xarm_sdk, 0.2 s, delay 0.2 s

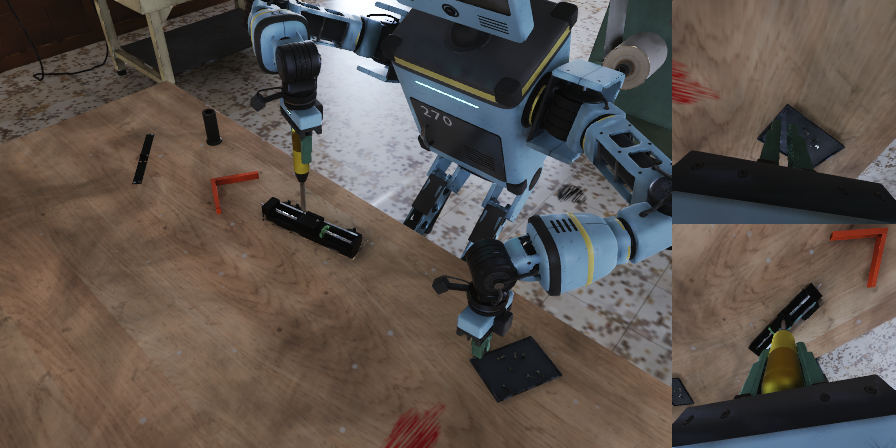R 491 -144 244, 0 0 -100, -34 -94 -1, 35. L 516 366 61, 0 14 -99, -100 -2 0, 11. Base. Camera 1092 535 879, -53 -50 -68, -70 72 1
right.set_servo_cartesian([490.9, -144.3, 243.9, -179.7, -0.1, -19.6])
right.set_gripper_position(271)
left.set_servo_cartesian([516.1, 365.5, 61.1, -179.9, 8.0, -88.9])
left.set_gripper_position(84)
base.move(0.0, 0.0, 0.0)

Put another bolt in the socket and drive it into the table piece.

right.set_servo_cartesian([490.3, -145.9, 235.3, -179.9, -0.1, -19.7])
right.set_gripper_position(194)
left.set_servo_cartesian([518.0, 434.4, 42.3, -180.1, 27.8, -92.5])
left.set_gripper_position(77)
